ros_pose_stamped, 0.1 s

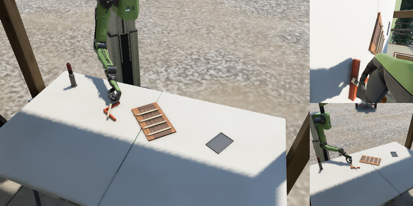R 568 -367 41, 41 -71 -57, 78 60 -20, 0, tips 17 39 107, 19 52 108, 7 43 68, -10 41 60. Base. Camera 1934 -730 1197, -68 35 -65, 46 89 -1
pose: {position: {x: 0.5681, y: -0.3672, z: 0.0413}, orientation: {x: 0.349, y: 0.814, z: -0.281, w: 0.369}}
gripper: {position: 0.0000}
thumb: {thumb_x: 0.0172, thumb_y: 0.0394, thumb_z: 0.1065}
index: {index_x: 0.0192, index_y: 0.0521, index_z: 0.1081}
middle: {middle_x: 0.0067, middle_y: 0.0433, middle_z: 0.0684}
ring: {ring_x: -0.0102, ring_y: 0.0412, ring_z: 0.0603}
base: {forward: 0.0000, left: 0.0000, turn_left: 0.000}

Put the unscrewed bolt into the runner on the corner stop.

pose: {position: {x: 0.5665, y: -0.3682, z: 0.0376}, orientation: {x: 0.356, y: 0.814, z: -0.275, w: 0.368}}
thumb: {thumb_x: 0.0172, thumb_y: 0.0412, thumb_z: 0.1061}
index: {index_x: 0.0198, index_y: 0.0492, index_z: 0.1061}
middle: {middle_x: 0.0067, middle_y: 0.0433, middle_z: 0.0689}
ring: {ring_x: -0.0103, ring_y: 0.0413, ring_z: 0.0602}
